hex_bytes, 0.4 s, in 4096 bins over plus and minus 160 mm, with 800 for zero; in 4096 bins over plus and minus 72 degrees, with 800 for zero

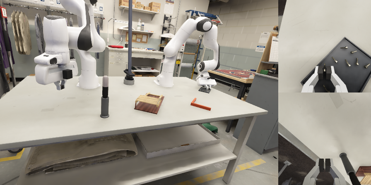R -328 235 642, 0 100 1, 28 -1 96, 3. L 716 387 1390, 17 70 -69, -97 0 -24, 6. Camera 406, 3 33 94, 100 -10 0

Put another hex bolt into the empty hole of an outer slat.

800800800800800800EB98BA821792800800800F45
